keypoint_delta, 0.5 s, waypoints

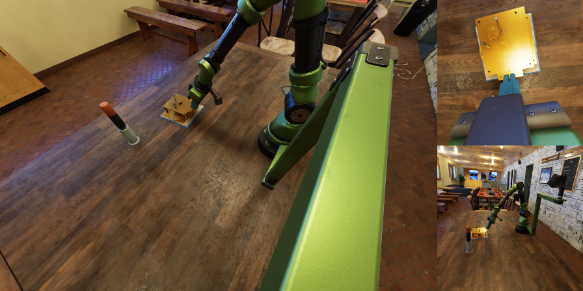R -110 459 524, -37 91 17, 46 2 89, 2. Camera 534, 0 83 55, 100 0 0

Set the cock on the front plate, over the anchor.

R499500501495500484509501512
